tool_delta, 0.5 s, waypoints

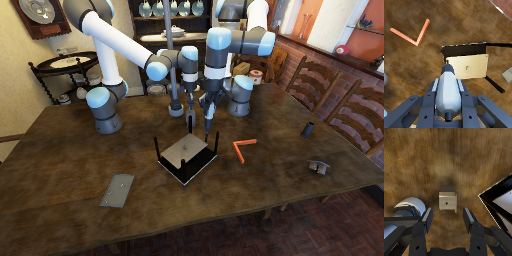R -11 532 821, 0 100 0, 15 0 -99, 58. L 75 417 601, -4 100 -1, -75 -4 -66, 32. Camera 1446, 0 66 76, 100 0 0

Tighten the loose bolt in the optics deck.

R500500500 L500501506500500500490
